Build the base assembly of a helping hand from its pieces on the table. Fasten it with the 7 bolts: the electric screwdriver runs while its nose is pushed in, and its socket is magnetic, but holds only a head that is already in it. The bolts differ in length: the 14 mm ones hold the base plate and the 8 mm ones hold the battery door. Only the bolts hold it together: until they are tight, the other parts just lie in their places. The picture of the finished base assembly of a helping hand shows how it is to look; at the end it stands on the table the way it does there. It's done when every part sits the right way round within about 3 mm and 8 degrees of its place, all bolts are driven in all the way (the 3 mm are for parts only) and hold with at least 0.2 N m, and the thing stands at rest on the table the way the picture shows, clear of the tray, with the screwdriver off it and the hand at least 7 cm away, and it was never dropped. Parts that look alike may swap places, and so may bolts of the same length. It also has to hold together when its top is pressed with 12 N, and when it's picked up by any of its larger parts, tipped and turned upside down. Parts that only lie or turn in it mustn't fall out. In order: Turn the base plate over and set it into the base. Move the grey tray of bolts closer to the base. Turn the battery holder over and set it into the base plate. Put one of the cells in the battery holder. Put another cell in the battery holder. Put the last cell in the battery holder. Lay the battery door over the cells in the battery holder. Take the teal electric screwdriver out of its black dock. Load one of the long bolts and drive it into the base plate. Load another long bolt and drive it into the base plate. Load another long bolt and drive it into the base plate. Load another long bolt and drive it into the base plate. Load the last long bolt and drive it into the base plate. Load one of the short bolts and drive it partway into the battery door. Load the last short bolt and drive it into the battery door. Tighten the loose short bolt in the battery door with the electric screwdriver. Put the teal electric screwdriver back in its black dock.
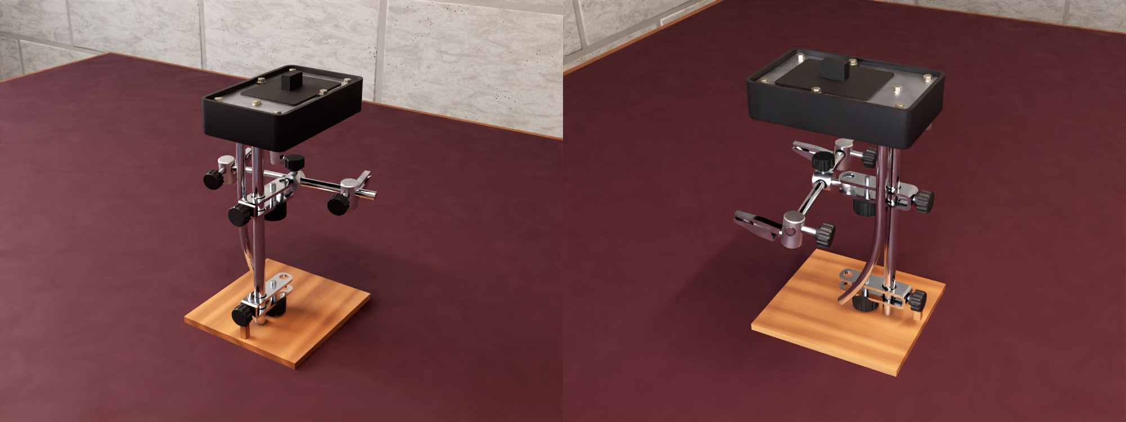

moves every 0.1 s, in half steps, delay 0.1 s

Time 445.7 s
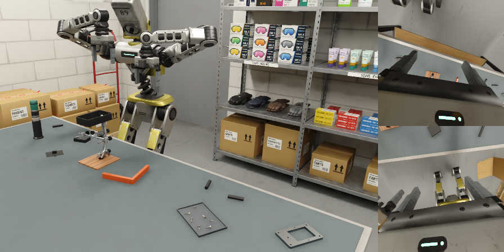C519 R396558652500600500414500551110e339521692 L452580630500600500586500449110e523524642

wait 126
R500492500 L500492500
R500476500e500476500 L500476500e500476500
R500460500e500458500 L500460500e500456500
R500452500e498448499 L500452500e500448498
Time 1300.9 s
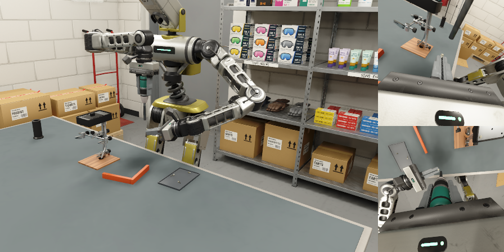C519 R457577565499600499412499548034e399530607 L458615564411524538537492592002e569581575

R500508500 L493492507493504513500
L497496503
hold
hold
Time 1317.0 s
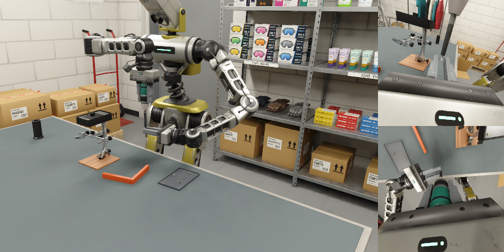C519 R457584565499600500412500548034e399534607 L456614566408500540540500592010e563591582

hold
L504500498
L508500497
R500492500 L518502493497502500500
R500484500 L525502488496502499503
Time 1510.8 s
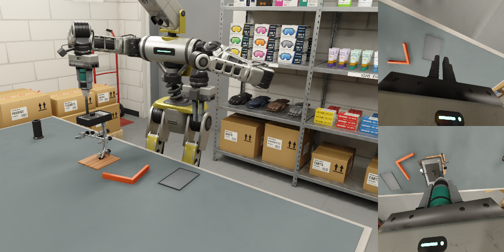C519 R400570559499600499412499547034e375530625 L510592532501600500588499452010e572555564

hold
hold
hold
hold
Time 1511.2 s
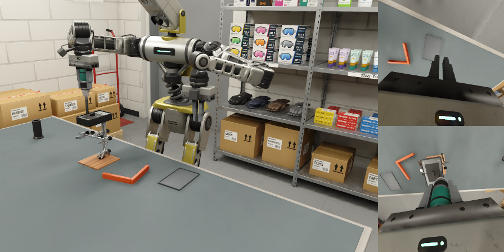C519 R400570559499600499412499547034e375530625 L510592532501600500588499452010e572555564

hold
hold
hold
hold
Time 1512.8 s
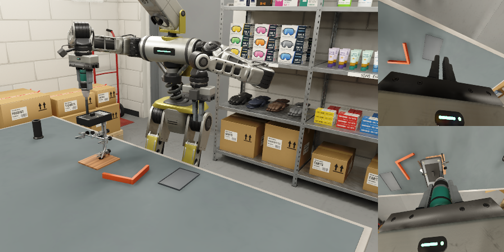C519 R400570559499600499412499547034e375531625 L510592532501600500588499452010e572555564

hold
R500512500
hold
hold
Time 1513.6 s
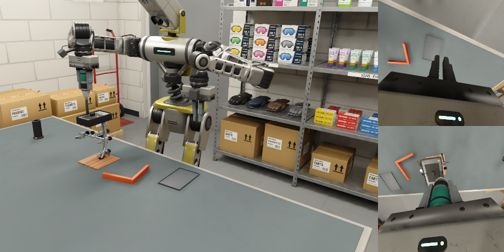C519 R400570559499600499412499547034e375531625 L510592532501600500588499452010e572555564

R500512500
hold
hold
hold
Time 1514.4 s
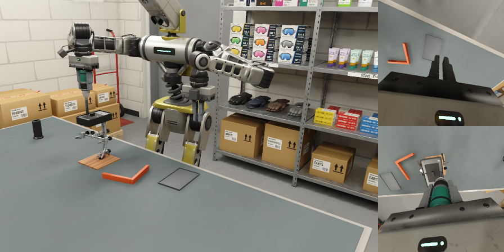C519 R400571559499600499412499547034e375532625 L510592532500600500588499452010e572555564

hold
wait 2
R500508500
R500504500
R500498500
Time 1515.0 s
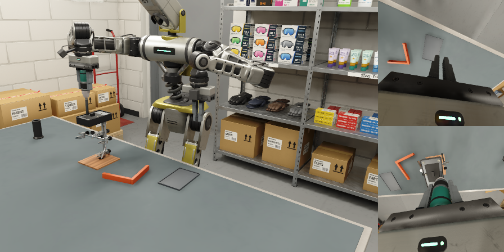C519 R400570559499600499412499547034e375532625 L510592532501600500588499452010e572555564

R500496500
R499494501
R499490501
R499486501e501484501
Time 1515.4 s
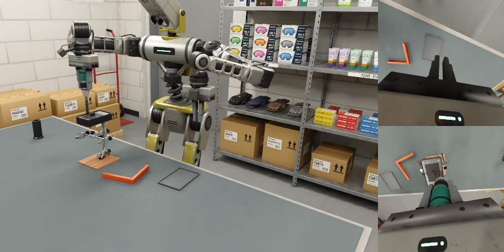C519 R400570559499600499412500547034e375532625 L510592532501600500588499452010e572555564

hold
hold
R501500499
hold
hold
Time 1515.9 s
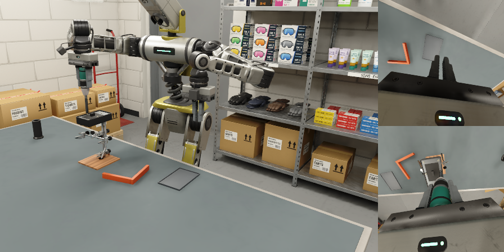C519 R400568559499600500412499547034e375530625 L510592532501600500588499452010e572555564

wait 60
R500494500
R500488500
R501480501
R504474498e504476501
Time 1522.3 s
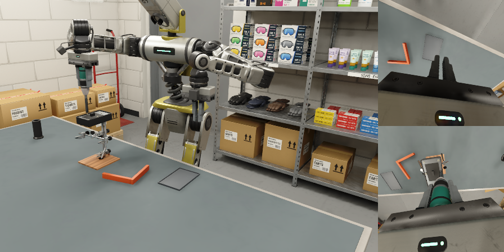C519 R400567559499600500412499547034e375530625 L510592532501600500588499452010e572555564

R511474494e511468497
R521478487
R535486478
R545492471
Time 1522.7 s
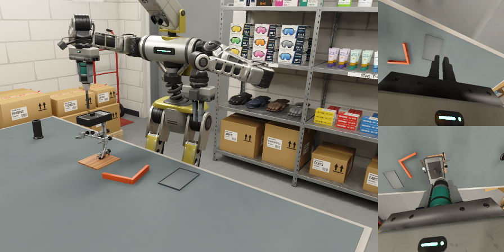C519 R402563558499600500412499547034e378525624 L510592532501600500588499452010e572555564

R545500471
R538504475
R524512484
R513518493
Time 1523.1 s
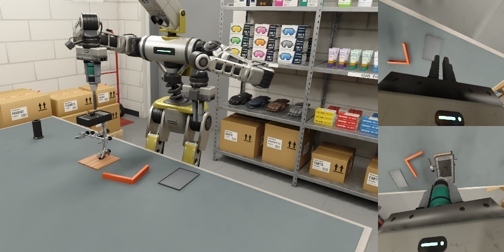C519 R411563552499600500412499547034e385524617 L510592532501600500588499452010e572555564

R504516496
R501510499
hold
hold
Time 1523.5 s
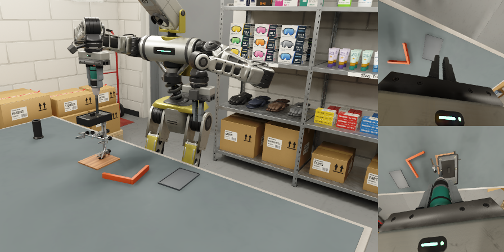C519 R413566551499600500412499547034e386526616 L510592532501600500588499452010e572555564

hold
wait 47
R500500500
R500504500
R499506501
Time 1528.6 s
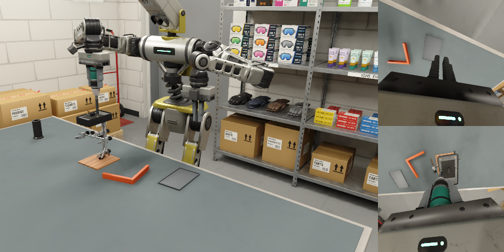C519 R413566551499600500412499547034e386526616 L510592532501600500588499452010e572555564

R499506501
R500506500
R500506500
R500506500
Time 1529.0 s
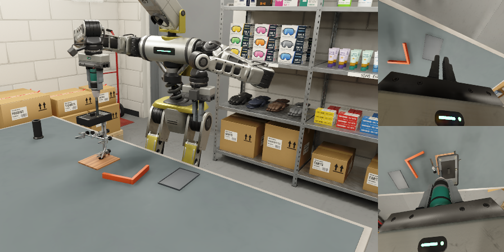C519 R413568551499600500412499547034e385527617 L510592532501600500588499452010e572555564

R499506501
R500498500
hold
hold
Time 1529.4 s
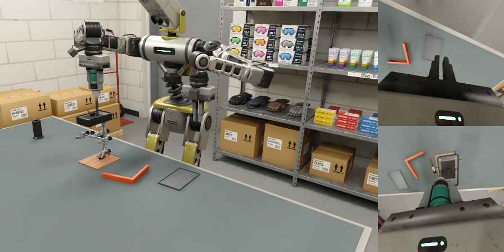C519 R413569551499600500412499547034e385527617 L510592532501600500588499452010e572555564

hold
hold
hold
hold
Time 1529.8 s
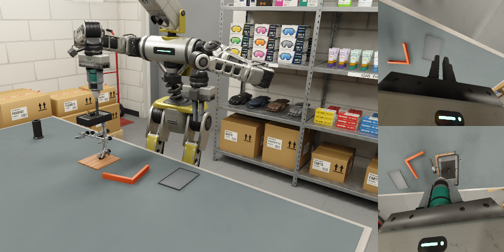C519 R413569551499600500412499547034e385527616 L510592532501600500588499452010e572555564

hold
hold
hold
hold
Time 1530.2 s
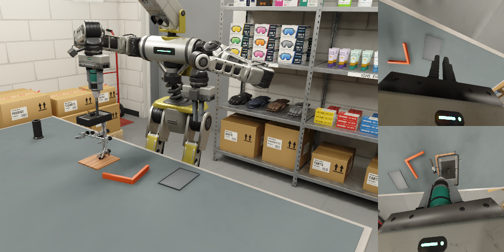C519 R413569551499600500412499547034e385527616 L510592532501600500588499452010e572555564

hold
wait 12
R500500500
hold
R500502503
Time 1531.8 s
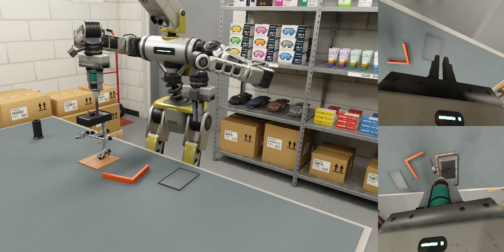C519 R413569551499600500412499547034e385527616 L510592532501600500588499452010e572555564

hold
R497500503
R496500501
R496502499500500500500
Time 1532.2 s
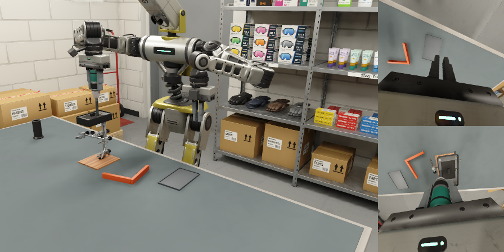C519 R412569551499600499412500547034e385527617 L510592532501600500588499452010e572555564

hold
R497500497
R499500496
R501500496
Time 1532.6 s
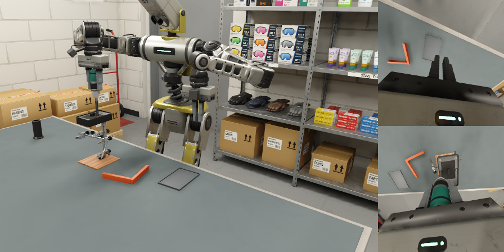C519 R412569551500600499412500547034e385527617 L510592532501600500588499452010e572555564

R501500499
R503500500
R501498501
R499498501
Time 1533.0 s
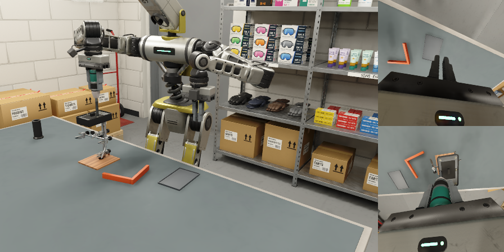C519 R412569551499600500412499547034e385527616 L510592532501600500588499452010e572555564

R497500500
hold
hold
hold
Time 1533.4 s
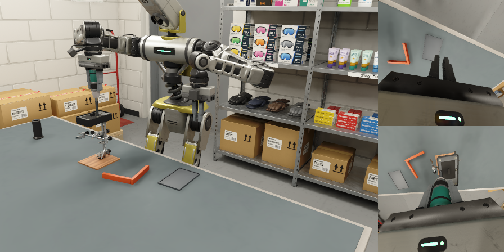C519 R412569551500600499412500547034e385527617 L510592532501600500588499452010e572555564

hold
hold
R500502500
R500504500
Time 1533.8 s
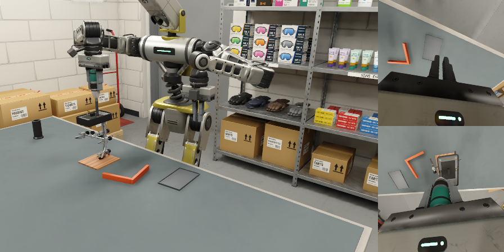C519 R412569551500600499412500547034e385527617 L510592532501600500588499452010e572555564

R499508499
hold
R499508499
R500508500
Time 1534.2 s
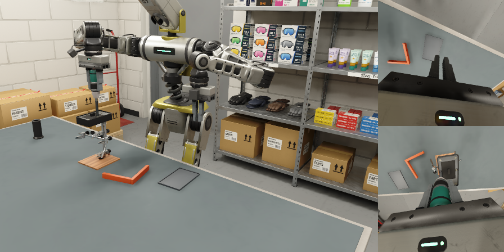C519 R412569551500600499412500547034e385527617 L510592532500600500588499452010e572555564

R499510499
hold
hold
R499508499
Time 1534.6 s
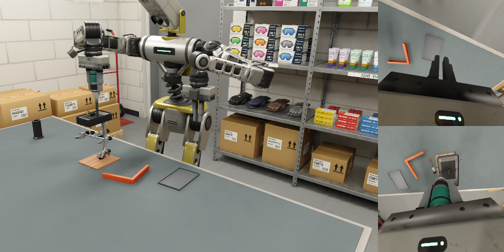C519 R412570551500600499412500547034e385528617 L510592532501600500588499452010e572555564

hold
R499510499
hold
hold
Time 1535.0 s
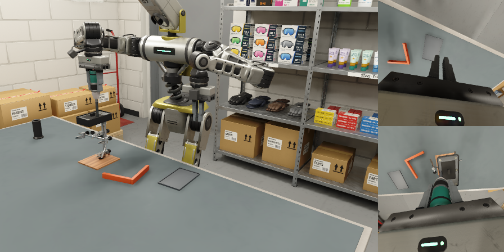C519 R412570551499600499412500547034e385528617 L510592532501600500588499452010e572555564

R499510499
hold
hold
R499510499
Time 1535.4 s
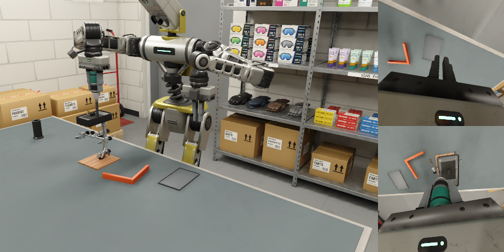C519 R412570551499600499412500547034e385528617 L510592532501600500588499452010e572555564

hold
hold
R499510499
hold
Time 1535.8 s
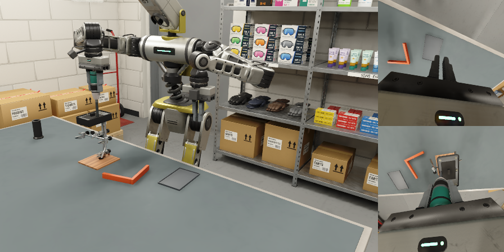C519 R412570551499600499412500547034e385528617 L510592532500600500588499452010e572555564

R499512499
hold
R499510499
hold
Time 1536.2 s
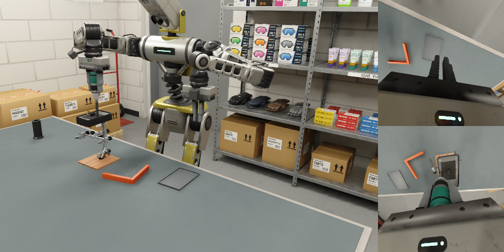C519 R412570551499600499412500547034e385528617 L510592532500600500588499452010e572555564

hold
R499510499
hold
hold
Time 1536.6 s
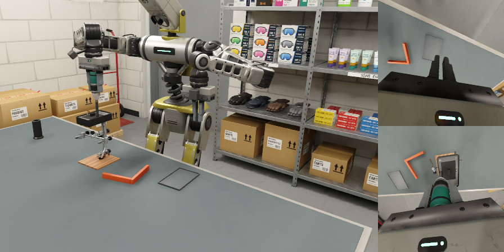C519 R412570551499600499412500547034e385528617 L510592532501600500588499452010e572555564

hold
hold
hold
hold
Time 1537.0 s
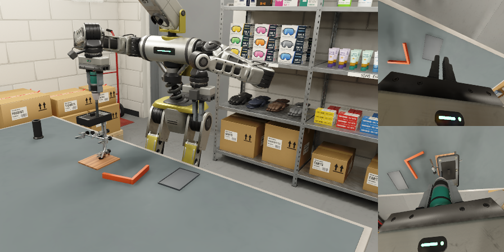C519 R412571551499600499412500547034e385528617 L510592532500600500588499452010e572555564

R499510499
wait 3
R499512499
hold
hold
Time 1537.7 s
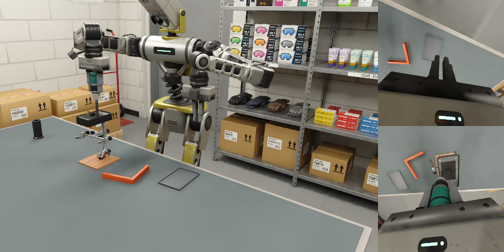C519 R412571551499600499412500547034e385528617 L510592532500600500588499452010e572555564

hold
hold
hold
Re498522496
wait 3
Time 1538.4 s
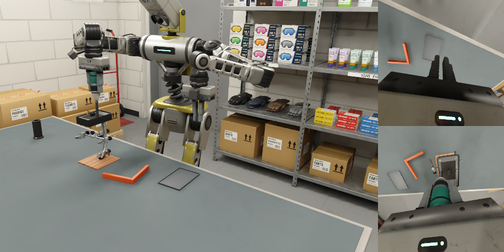C519 R412571551499600499412500547034e384531616 L510592532500600500588499452010e572555564

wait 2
R499508499
R500504500
R500498500
R499494501
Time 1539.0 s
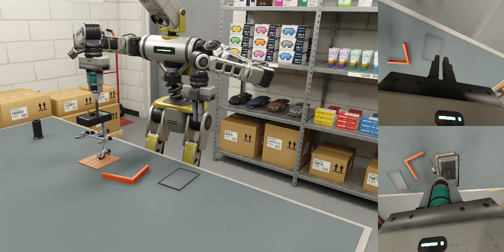C519 R412570551499600499412500547034e384530616 L510592532501600500588499452010e572555564

R499492501
R499490501
R500486500
hold
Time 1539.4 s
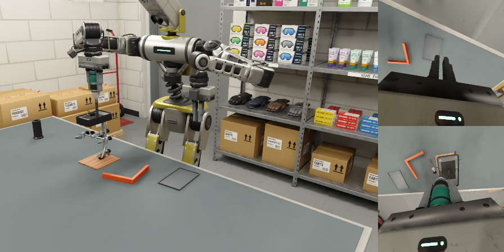C519 R412569551500600499412500547034e384530617 L510592532501600500588499452010e572555564

hold
hold
hold
hold
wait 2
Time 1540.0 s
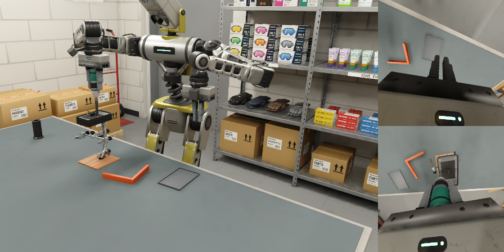C519 R412568551499600499412500547034e385529616 L510592532501600500588499452010e572555564

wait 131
R501494501
R500488500
R494482494
R487484485
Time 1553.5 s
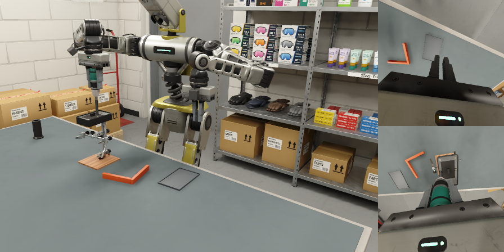C519 R412567551499600499412500547034e385529616 L510592532501600500588499452010e572555564

R478490474
R472496468
R473502471
R481506479
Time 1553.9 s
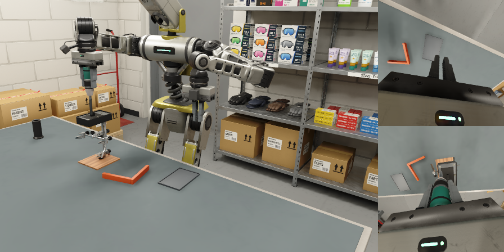C519 R407566546499600499412500547034e388527614 L510592532501600500588499452010e572555564

R490508490
R496508496501500501500
hold
hold
